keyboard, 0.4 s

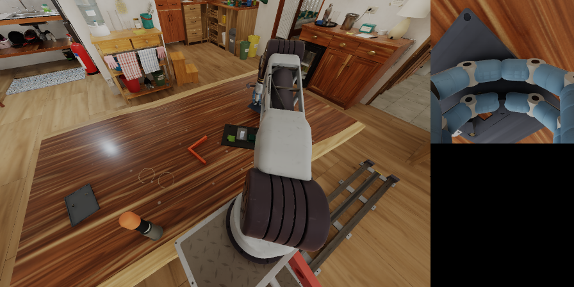R 279 568 832, 0 100 0, -1 0 100, 0, tips 18 -5 129, 18 5 129, -18 9 130, -18 -10 130. Base. Head -34 50. Camera 1376, 0 77 64, 100 0 0

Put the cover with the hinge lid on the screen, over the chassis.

> a14 r34 s16 e6
